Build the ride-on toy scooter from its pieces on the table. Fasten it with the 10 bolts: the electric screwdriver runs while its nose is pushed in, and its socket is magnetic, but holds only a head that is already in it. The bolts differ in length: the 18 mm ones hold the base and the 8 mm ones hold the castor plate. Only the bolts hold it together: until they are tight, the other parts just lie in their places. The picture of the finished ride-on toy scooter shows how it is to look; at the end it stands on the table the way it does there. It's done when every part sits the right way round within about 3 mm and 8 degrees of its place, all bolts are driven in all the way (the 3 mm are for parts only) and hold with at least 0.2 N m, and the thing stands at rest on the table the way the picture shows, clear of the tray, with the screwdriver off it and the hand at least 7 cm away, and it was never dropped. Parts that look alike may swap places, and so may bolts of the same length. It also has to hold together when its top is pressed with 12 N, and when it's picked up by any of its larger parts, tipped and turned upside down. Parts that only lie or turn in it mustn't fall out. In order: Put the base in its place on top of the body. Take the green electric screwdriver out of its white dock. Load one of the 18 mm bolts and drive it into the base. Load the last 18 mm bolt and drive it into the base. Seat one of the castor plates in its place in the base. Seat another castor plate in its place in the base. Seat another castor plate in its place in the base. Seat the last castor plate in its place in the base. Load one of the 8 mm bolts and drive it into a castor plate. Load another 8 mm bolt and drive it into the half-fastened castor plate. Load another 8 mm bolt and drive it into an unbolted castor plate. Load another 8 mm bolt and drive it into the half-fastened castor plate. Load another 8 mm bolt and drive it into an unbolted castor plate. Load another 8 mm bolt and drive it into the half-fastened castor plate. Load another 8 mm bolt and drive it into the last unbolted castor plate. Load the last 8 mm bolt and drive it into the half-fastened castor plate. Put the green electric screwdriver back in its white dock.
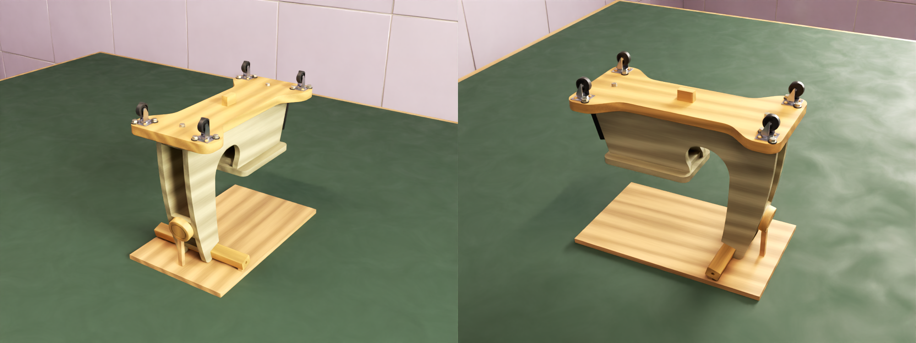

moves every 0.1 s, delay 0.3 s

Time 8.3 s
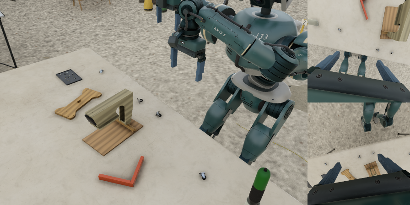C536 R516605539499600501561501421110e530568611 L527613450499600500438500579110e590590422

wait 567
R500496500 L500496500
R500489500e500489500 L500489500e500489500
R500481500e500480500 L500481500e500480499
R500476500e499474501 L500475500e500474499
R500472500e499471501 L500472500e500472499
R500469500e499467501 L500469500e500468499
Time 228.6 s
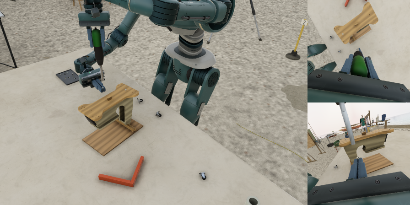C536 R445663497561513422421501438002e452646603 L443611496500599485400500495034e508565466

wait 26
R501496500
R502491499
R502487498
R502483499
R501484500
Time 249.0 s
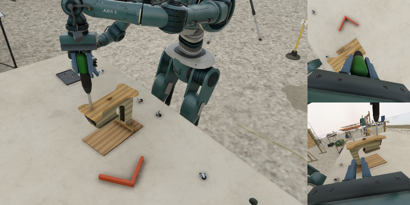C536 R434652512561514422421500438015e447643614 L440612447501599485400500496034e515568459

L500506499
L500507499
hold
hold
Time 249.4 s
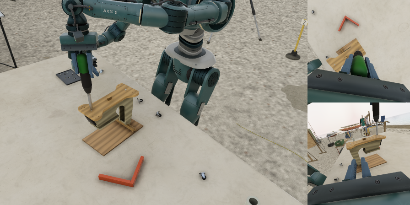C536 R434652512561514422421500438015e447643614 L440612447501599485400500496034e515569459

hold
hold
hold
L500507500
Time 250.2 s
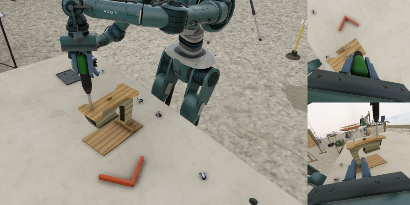C536 R434652511561514422421500438015e447643614 L440613447501599485400500496034e515569459

hold
L500507499
hold
hold
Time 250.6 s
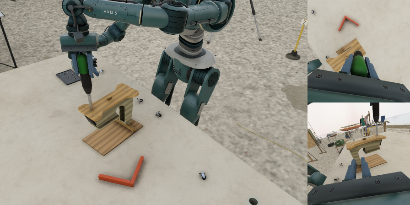C536 R434652512561514422421500438015e447643614 L440613447501599485400500496034e515569459

hold
hold
hold
hold
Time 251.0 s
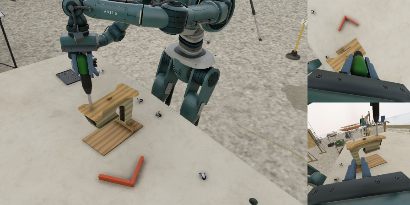C536 R434652512561514422421500438015e447643614 L440613447501599485400500496034e515569459

L499507499
hold
hold
hold
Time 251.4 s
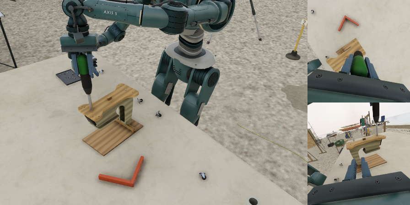C536 R434652512561514422421500438015e447643614 L440613447501599485400500496034e515569458

hold
L500507500
hold
hold
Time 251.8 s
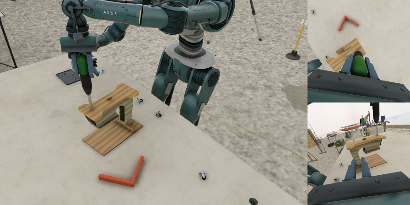C536 R434652512561514422421500438015e447643614 L440613447501599485400500496034e515569459

hold
hold
hold
hold
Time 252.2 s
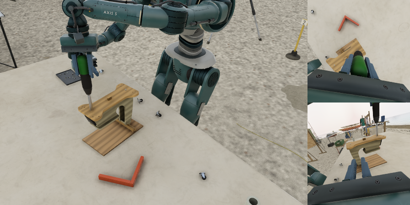C536 R434652512561514422421500438015e447643614 L440614447501599485400500496034e515569459

L500507499
hold
hold
hold
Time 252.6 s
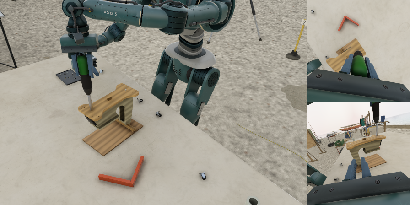C536 R434652511561514422421500438015e447643614 L440614447501599485400500496034e515569459

hold
hold
hold
hold
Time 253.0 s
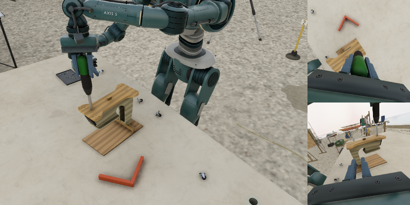C536 R434652512561514422421500438015e447643614 L440614447501599485400500495034e515569458

hold
Le476580519
Re500500500
hold
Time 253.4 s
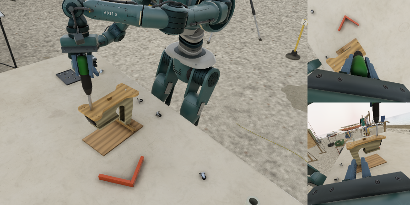C536 R434652512561514422421500438015e447643614 L440614447501599485400500496034e515569458

hold
L506509495
L502504498
L502500499
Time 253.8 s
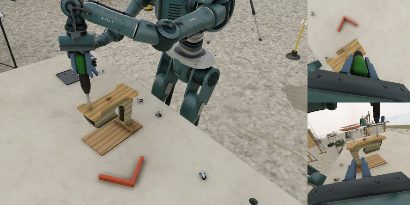C536 R434652512561514422421500439015e447642614 L439614448500599485400500497033e509585463

L503497500498500499500
L505499504496500500500e507502493
Re500500500 L507501508493500501500e512503490
L508501510491500502500e515503489
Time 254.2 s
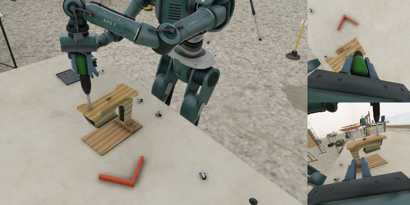C536 R434652511561514422421500438015e447643614 L439613447499599486400498496034e509588463

L509502510491500503500e515501489
L509503512491499503500e514500489
L508503513491499503500e513498490
L509504513491500503500e512497491
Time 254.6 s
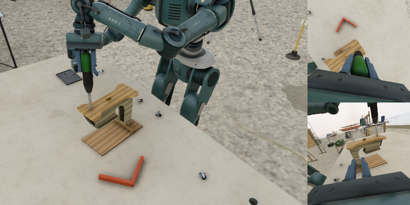C536 R434652511561514422421500438015e447642614 L442613451494597476400493497034e514589459

L509504512492500503500e511495493
L508504510492499502500
L506504509494499501500e505496497
L506504508495499501500
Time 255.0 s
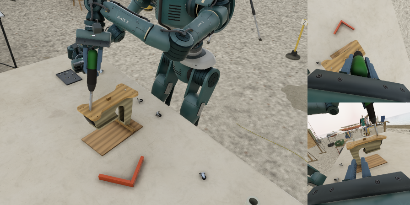C536 R434652511561514422421500438015e447643614 L445614456486592463401484498034e520589454

L505502506496500500500e503494497
L503500503
L502497501501499498500e500490499
L503494501
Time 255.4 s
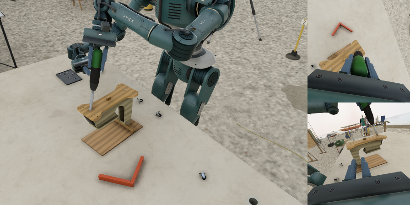C536 R434652511561514422421500438015e447643614 L447615460480586454402478500034e524588452

L503493503e500489500
Re501496499 L501494503
hold
hold
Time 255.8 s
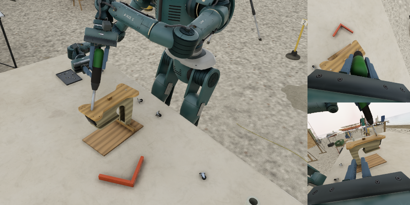C536 R434652511561514422421500438015e447644614 L448614460482587454402480499034e524585451

hold
hold
hold
hold
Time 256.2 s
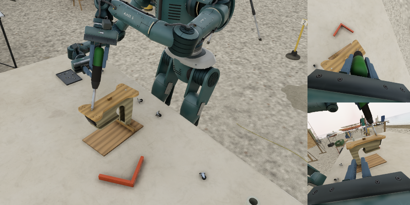C536 R434652511561514422421500438015e447643614 L448614460483587455402480499034e524584451

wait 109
R501499500502500501500 L500497499500500500500e500494500
R503497500505500502500e495496503 L498494497502500499500
R506495501511499504503 L496490492506500497500e498484501
R510495501521499506500e481488507 L492485487511500494500e495473503
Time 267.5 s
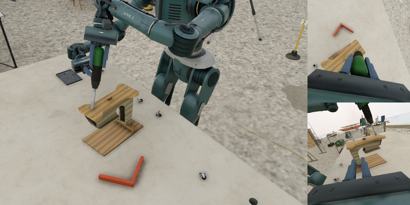C536 R434652511561514422421501438015e447643614 L448613460482587455402480499034e524584451

R514493502529500510506 L494478482512500493500e497465504
R518496504536501512500 L506477483511500493500e504470502
R517491504538502514503 L519474483509500496500e516470496
R517491505538504515500 L532480483507500497500e529477489
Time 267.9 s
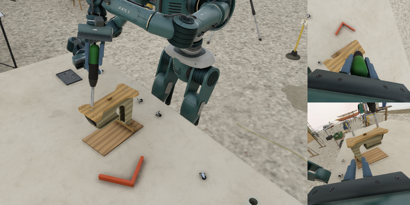C536 R438650511560536429422509439022e443637615 L446609456489593465401487497034e523577452

R517490505537506517504 L540485482505500497500e536483486
R517489506536507519500 L544487483505500497500e540485487
R517489507535508520503e489465445 L544489485505500497500e539488490
R516487508534508521500e491451444 L539489487504500497500e534488494
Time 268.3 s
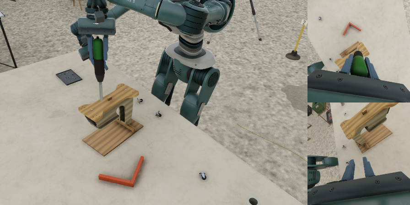C536 R446646513543583464414524454029e428622605 L457600447496597478400495496034e533564448

R515486508532508522503e496441445 L530491491503500498500e526489497
R513486507528508521500e504441448 L520494495502500499500
R510488505522507518500e510452457 L511498498501500499500
R507491503515504513500e510465470 L504498499
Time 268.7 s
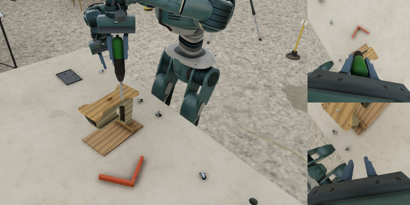C536 R452642515517598502405517473035e425609588 L472596442500599483400499496034e545560445

R505496502508502507500e507479483 Le500499500
R502498501
L500498501500500500500
hold
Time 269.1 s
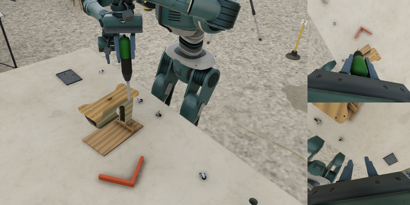C536 R456638517496595531401501484035e427589569 L477596441501599485400500496034e550560445

hold
R500500500500500500500
hold
B500501500
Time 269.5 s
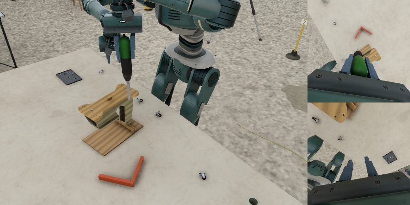C536 R457637517495595532401500485035e428586568 L477595441501599485400500496034e550559444

B500503500
L500499500 B500506500
B500508500
B500511500
B500513500
B500515499
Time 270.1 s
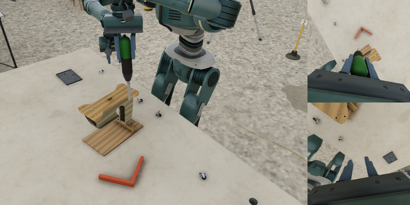C536 R457638516495595532401500485035e429586567 L477595440501599485400500496034e551559443

B500518499
B500520500
B500522500
B500524500
